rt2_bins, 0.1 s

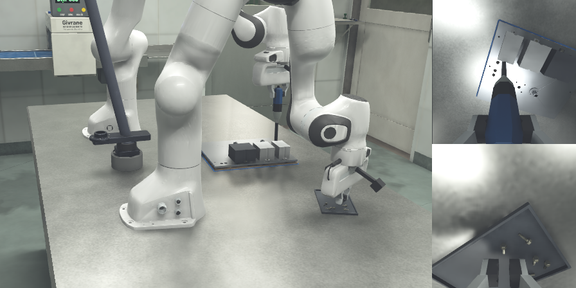R 492 -470 26, 0 0 -100, -88 -48 0, 10. L 509 -44 220, 0 -8 -100, -97 -26 2, 30. Camera -304 -1487 591, 36 88 -32, 93 -37 3

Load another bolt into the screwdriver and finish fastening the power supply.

0 128 128 128 128 128 128 222 128 128 128 128 128 128 255
